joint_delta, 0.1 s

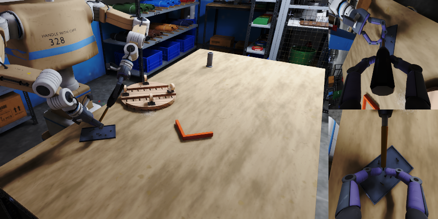R joints 73 39 -82 71 -64 18 121, 455 -202 36, 0 57 -82, 100 0 0, 6, tips 0 -12 130, 0 11 131. L joints 78 15 -89 83 -36 1 105, 452 -80 125, 13 -76 -63, -63 43 -65, 26, tips 0 21 145, 0 -21 146. Torso joints 456. Base. Camera 1130 -748 606, -45 73 -51, 85 52 0

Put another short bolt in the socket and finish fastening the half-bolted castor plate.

R503503501501497502499502t500500500i500501500 L500501500502500500501485t500468483i500544473
